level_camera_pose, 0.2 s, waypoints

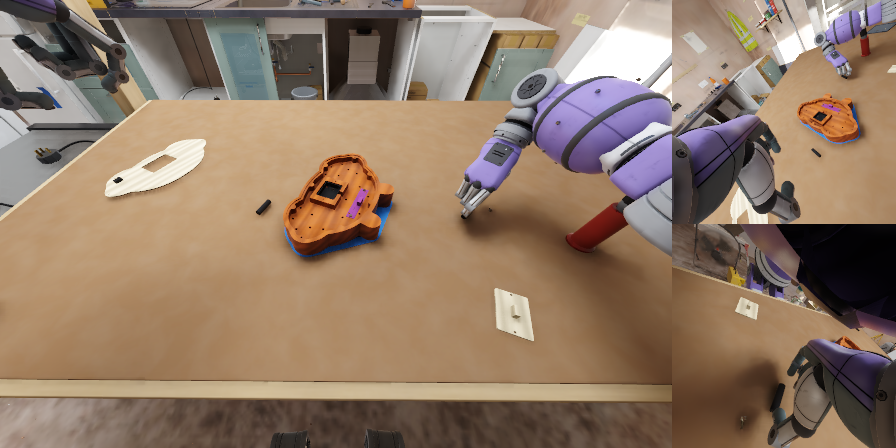R 300 362 353, 0 100 0, -72 0 -69, 33, tips 15 14 109, 16 80 110, 7 44 74, -10 40 66. L -288 112 277, 0 100 0, -64 0 -77, 29, tips 16 -16 107, 16 -78 108, 6 -44 74, -10 -40 66. Base. Head 0 50. Camera 1145, 0 77 64, 100 0 0
R575590338500600500428500431033t500500500i500500500m500500500r500500500 L428528319500600500436500423029t500500500i500500500m500500500r500500500 B500500500 E500500

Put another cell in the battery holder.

R575595338500600500428500431032m500500499 L428528319500600500437500423029t499501500
